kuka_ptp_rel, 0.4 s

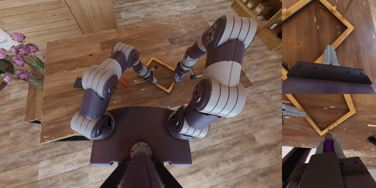R joints 13 15 42 96 2 27 -44, 398 -262 176, 0 1 -100, 50 -86 -1, 31. L joints -25 55 37 68 83 32 37, 437 -114 48, 0 -58 -81, -100 0 1, 0. Torso joints 753. Base. Head 0 68. Camera -2 -1 843, 38 0 -93, 0 -100 0

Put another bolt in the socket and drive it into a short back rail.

R: PTP_REL {A1 -0.02, A2 -0.07, A3 0.14, A4 0.15, A5 0.02, A6 -0.22, A7 0.00}
R: GRIP(0.3)
